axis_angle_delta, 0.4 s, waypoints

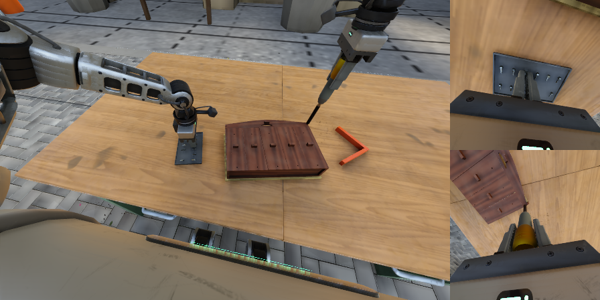R 567 -208 996, 0 0 -100, 100 0 0, 34. L 432 202 775, 0 0 -100, -97 -23 0, 4. Base. Head 11 55. Camera 111 14 1228, 57 11 -82, 20 -98 0

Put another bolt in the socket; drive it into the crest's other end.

right position: 0.0 0.0 -0.4; rotation: -0.31 -0.95 -0.07 0.2; gripper: 2.5
left position: 0.1 0.0 0.0; gripper: 0.0
